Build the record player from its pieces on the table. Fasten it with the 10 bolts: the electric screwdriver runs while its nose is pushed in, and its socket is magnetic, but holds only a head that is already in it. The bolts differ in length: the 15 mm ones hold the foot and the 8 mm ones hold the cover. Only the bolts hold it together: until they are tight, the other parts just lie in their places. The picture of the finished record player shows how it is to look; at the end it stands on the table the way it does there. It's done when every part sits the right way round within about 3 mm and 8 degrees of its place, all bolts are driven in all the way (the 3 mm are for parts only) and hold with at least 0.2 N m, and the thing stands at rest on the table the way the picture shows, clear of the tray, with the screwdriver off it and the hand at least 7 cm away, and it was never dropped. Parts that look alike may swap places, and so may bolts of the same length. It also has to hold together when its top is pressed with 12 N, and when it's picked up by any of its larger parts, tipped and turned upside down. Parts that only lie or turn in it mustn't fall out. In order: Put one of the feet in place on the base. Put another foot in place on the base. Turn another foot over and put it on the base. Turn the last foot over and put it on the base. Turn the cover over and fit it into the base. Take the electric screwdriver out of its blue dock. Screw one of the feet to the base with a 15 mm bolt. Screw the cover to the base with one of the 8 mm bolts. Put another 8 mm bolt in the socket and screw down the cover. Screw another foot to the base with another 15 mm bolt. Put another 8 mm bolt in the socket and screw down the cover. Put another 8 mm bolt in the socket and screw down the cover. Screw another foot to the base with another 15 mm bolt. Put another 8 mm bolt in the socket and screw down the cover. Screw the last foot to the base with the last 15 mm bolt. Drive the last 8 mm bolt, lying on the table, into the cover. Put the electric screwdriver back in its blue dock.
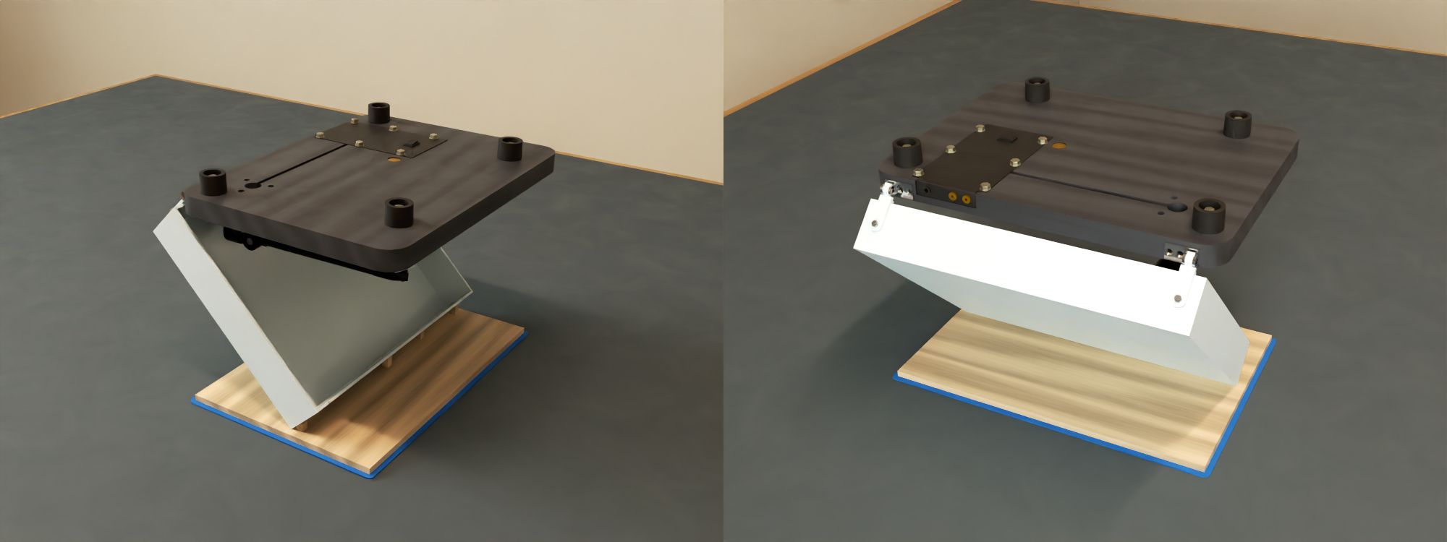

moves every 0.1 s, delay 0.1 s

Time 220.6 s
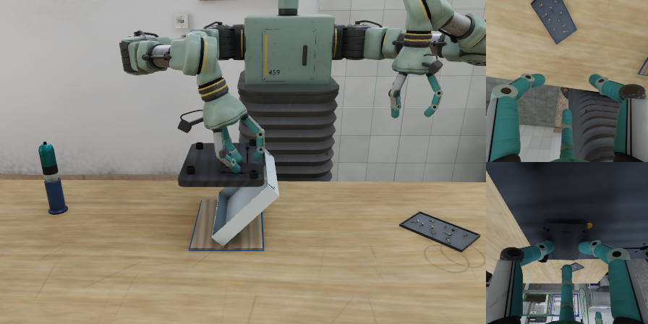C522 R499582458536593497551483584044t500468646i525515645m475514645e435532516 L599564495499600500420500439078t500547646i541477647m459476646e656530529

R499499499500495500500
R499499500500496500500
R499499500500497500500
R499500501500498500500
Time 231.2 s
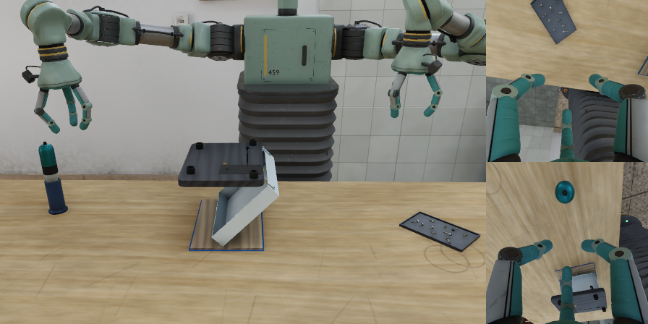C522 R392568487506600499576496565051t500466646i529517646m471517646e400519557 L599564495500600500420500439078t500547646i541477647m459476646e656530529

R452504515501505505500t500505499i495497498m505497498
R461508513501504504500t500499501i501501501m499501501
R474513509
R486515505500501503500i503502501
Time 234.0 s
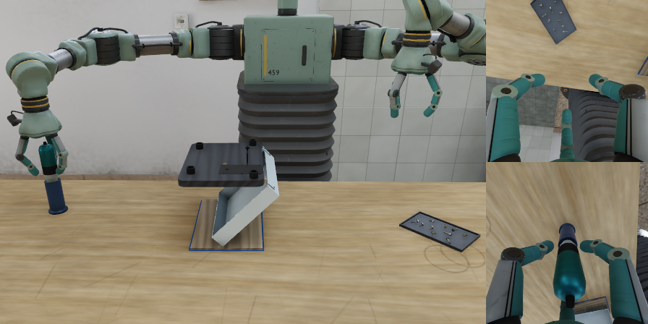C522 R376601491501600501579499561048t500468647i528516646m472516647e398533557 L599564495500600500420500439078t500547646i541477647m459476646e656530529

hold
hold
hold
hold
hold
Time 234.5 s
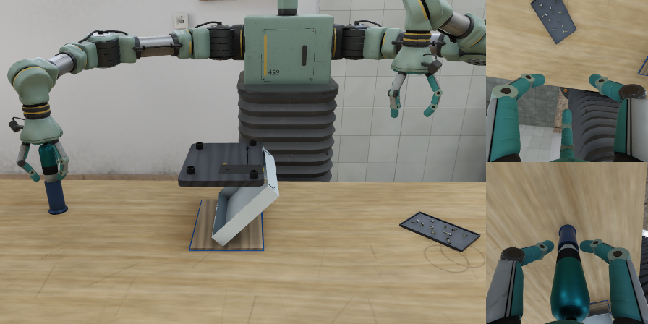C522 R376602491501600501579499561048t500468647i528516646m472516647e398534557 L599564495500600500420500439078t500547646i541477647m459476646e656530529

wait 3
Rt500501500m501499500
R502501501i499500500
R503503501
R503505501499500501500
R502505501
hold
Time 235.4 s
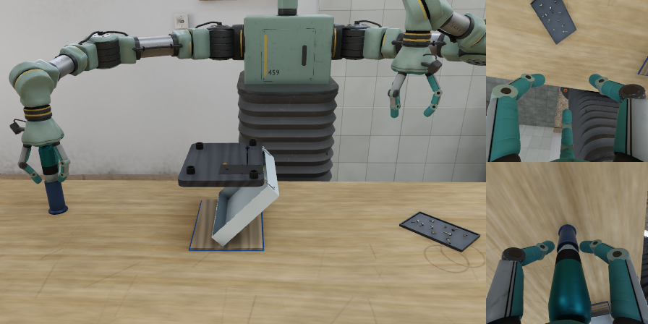C522 R377604491500600500579500561046t500469647i527516646m473516647e398534558 L599564495500600500420500439078t500547646i541477647m459476646e656530529

hold
hold
Rt500505500i496498500m505497500
hold
Rt500505500i496498500m505497500
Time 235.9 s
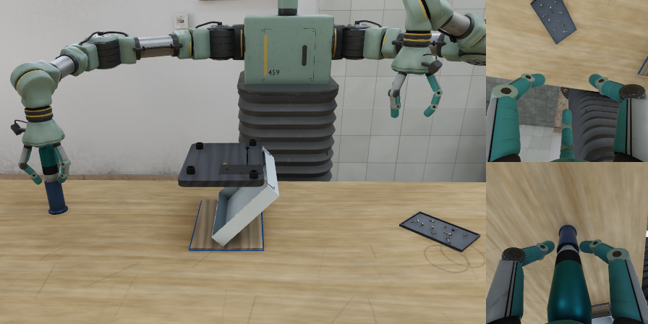C522 R377604491500600500579500561042t500471647i525515646m475515647e398534558 L599564495499600500420500439078t500547646i541477647m459476646e656530529

Rt500505500i496498500m505497500
Rt500505500i496498500m505497500
Rt500505500i496497500m505497500
Rt500505500i496497500m505497500
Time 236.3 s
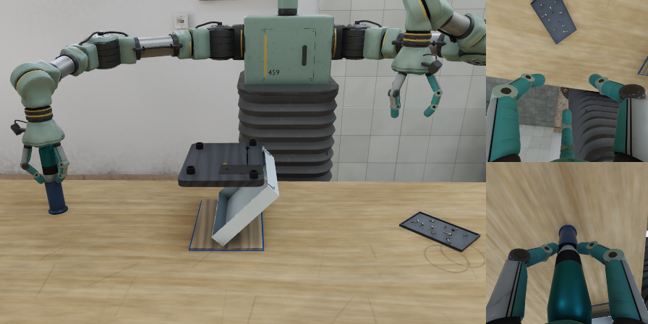C522 R377604491500600500579500561029t500478647i521513647m482511647e398534558 L599564495499600500420500439078t500547646i541477647m459476646e656530529

Rt500505500i501500500m505497500
Rt500509496i489493495m512493494
Rt500519490i476486486m524486484
Rt500527483i466480475m533481473
R501499501t500526484m532481474
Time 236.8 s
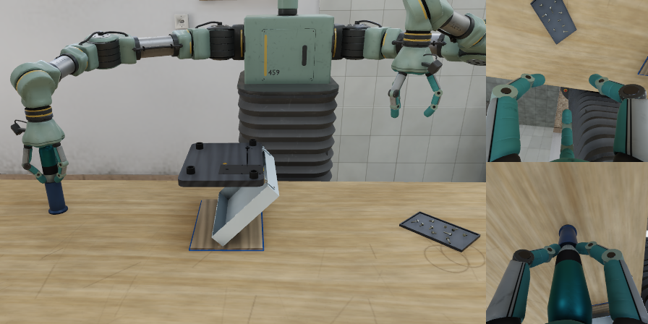C522 R377604491500600500579500561026t500481647i521512647m484510647e398534558 L599564495499600500420500439078t500547646i541477647m459476646e656530529

R501497501m532482475
R500493501500500500500t500525485i465481475
R500488501
R500484502
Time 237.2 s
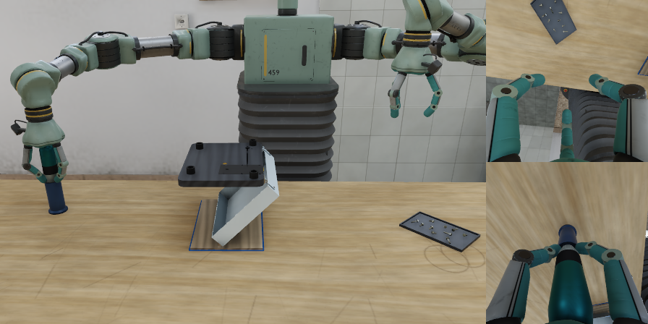C522 R377604491500600501579499561025t500481646i521512647m484510647e398534558 L599564495500600501420500439078t500547646i541477647m459476646e656530529

R501476502
R502468502i468481477
R503465501
R502461501
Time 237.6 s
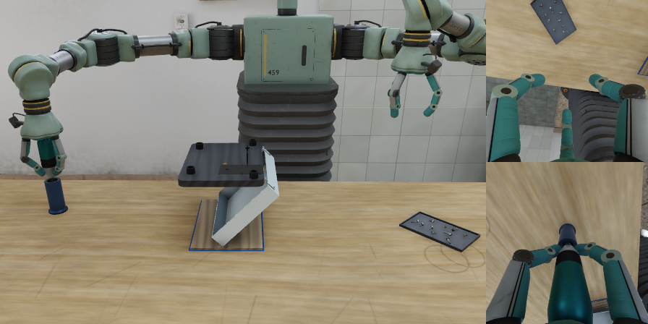C522 R377597491500600500579500561023t500481646i519512646m484509646e397531559 L599564495500600500420500439078t500547646i541477647m459476646e656530529

R501458501m532483475
R501458501
R501461501
R502468501
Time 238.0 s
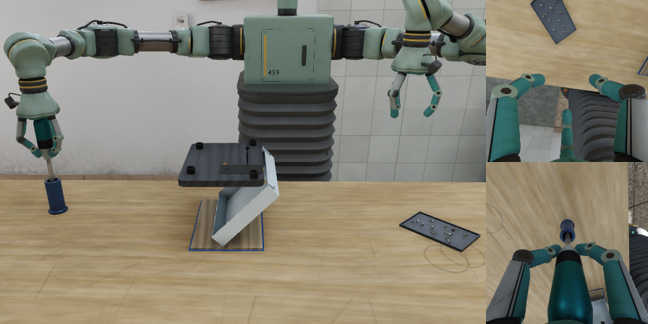C522 R376584491500600500579500561023t500482646i519512646m484509646e398525559 L599564495500600501420500439078t500547646i541477647m459476646e656530529

R502476501
hold
hold
R501497501
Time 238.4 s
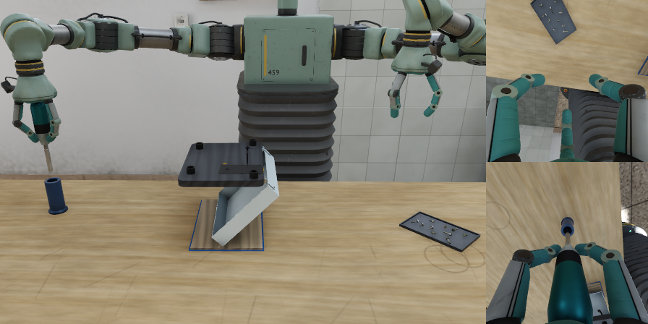C522 R377577491500600500579500561023t500482646i519512646m484509646e398523559 L599564495500600500420500439078t500547646i541477647m459476646e656530529

hold
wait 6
Ri468480477
hold
hold
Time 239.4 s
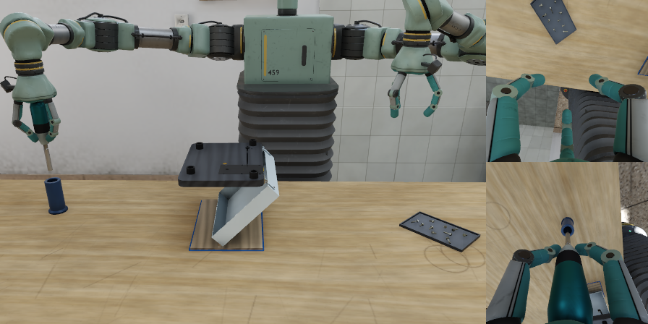C522 R377577491500600500579500561023t500481646i519512646m484509646e398523558 L599564495500600500420500439078t500547646i541477647m459476646e656530529

Rm532484476
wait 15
Ri468481476
hold
Rm532484475
hold
hold
hold
hold
hold
Rt501524486
Rt501524486
Rt501524486
Rt501524486
Rt501524486
Rt501524486
Rt501524486
Rt501524486
Rt501524486
Rt501524486
Rt501524486
Rt501524486
Rt501524486
Rt501524486
Rt501524486
Rt501524486
Rt501524486
Rt501524486
Rt501524486
Rt501524486
Rt501524486 Lt500501500
Rt501524486 Lt500508502i507496502m493496502
Rt501524486 Lt500520503i518490502m482490503
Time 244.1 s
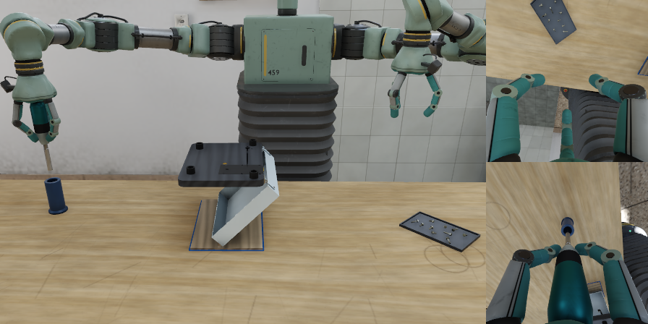C522 R377577491500600500579500561023t500482646i519512646m485510646e398523558 L599564495500600500420500439079t500547646i541476647m459476646e656530529

Rt501524486 Lt500530501i526485501m477487502
Rt501524486 Lt500525498i524486498m477487498
Rt501524486 Lt500515497m485491497
Rt501524486 Lt500507498
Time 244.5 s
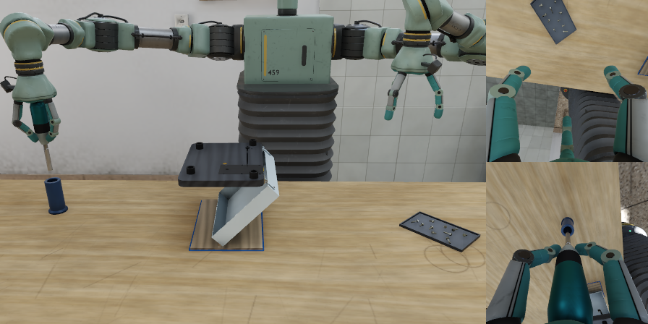C522 R377577491500600500579500561023t500482646i519512646m485510646e398523558 L599564495500600500420500439139t500578648i568461648m434462648e656530529

Rt501524486 Li502499499
Rt501524486
Rt501524486
Rt501524486
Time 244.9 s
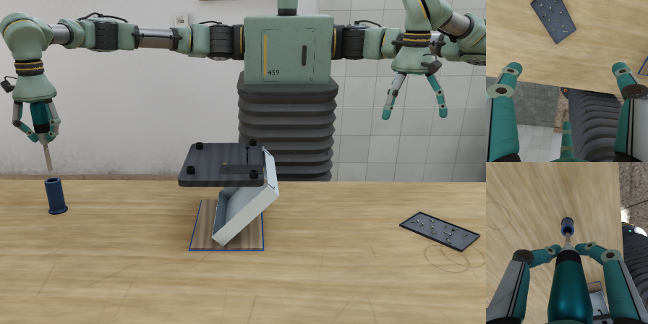C522 R377577491500600500579500561023t500482646i519512646m485510646e398523558 L599564495500600500420500439142t500582646i571459647m429459647e656530529

Rt501524486
Rt501524486 L501500501
Rt501524486 L504506498500503500500
Rt501524486 L507514493500506500500
Rt501524486i467481475 L513525487500511500500
Rt501524486 L517534481500514500500
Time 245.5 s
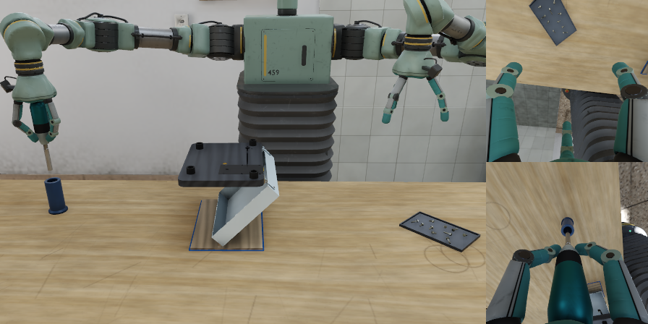C522 R377577491500600500579500561023t500482646i519512646m485510646e398523558 L601568493500600501417500444142t500582646i571459647m429459647e657532529

Rt501524486 L520542477500518500500
Rt501524486 L521545473499520500500
Rt501524486 L523547472499521500500
Rt501524486 L523548472499521500500
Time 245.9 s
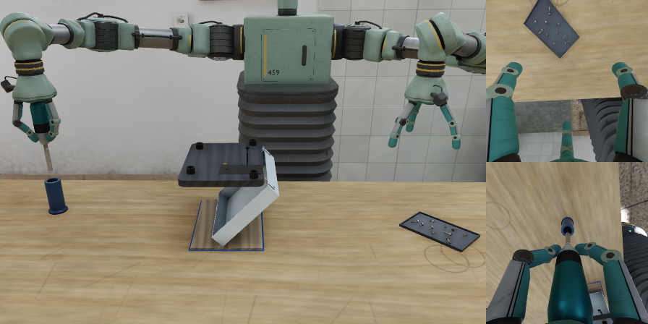C522 R377577491500600500579500561023t500482646i519512646m485510646e398523558 L607584484500600501407500464142t500582646i571459647m429459647e658538531

Rt501523486 L524548472499521500500
Rt501523486 L523548472499521500500
Rt501523486 L522545473499520500500
Rt501523487m532484476 L520541476499518500500
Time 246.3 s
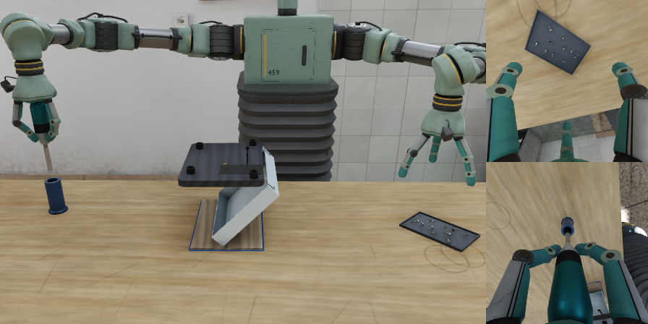C522 R377577491500600500579500561023t500482646i519512646m485510646e398523558 L615601473500600501401500489142t500582646i571459647m429459647e657545531

Rt501523487 L516533480499515500500
Rt501523487 L512525486499511500500
Rt501523487 L507514492
Rt501523487 L503506497499503500500
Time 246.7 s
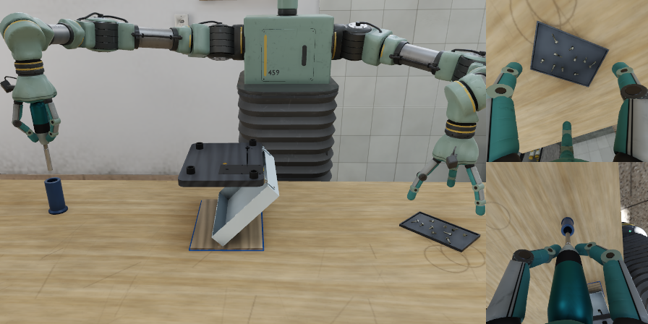C522 R377577491500600500579500561023t500482646i519512646m485510646e398523558 L620611467500600500400500504142t500582646i571459647m429459647e655548529

Rt501523487i467480475 L501500500
Rt501523487
Rt501523487
Rt501523487
Rt501523487
Rt501523487
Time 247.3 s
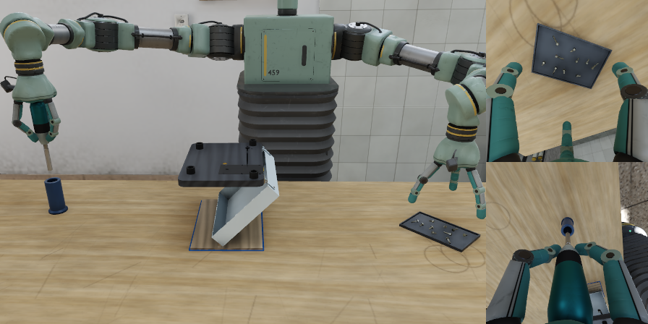C522 R377577491500600500579500561023t500481646i519512646m485510646e398523558 L620611467500600500400500505142t500582646i571459647m429459647e655548529

Rt501523487
Rt501523487
Rt501523487
Rt501523487
Rt501523487m531484476
Rt501523487
Rt501523487
Rt501523487
Rt501523487
Rt501523487
Rt501523487
Rt501523487
Rt501523487
Rt501523487i466481474
Rt501523487
Rt501523487
Rt501523487
Rt501523487
Rt501523487i466480474
Rt501523487
Rt501523487
Rt501523487
Rt501523487
Rt501523487
Rt501523487 Lt500497500i498501500m502501500
Rt501523487 L500500499500494500500t500494500i495502500m504503500
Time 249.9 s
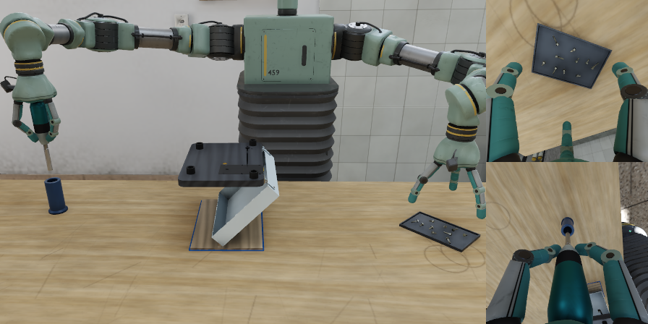C522 R377577491500600500579500561023t500482646i519512646m485510646e398523558 L620611467500600500400500505142t500582647i571459647m430459647e655548529

Rt501523487 L499501496500487500500t500492500i494503500m506504500
Rt501523487 L498503494500481500500t500489500i490506500m510506500
Rt501523487 L498503493500478500500t500490500i490506500m510505500
Rt501523487 L497504493500477500500t500492500i490506500m510505500
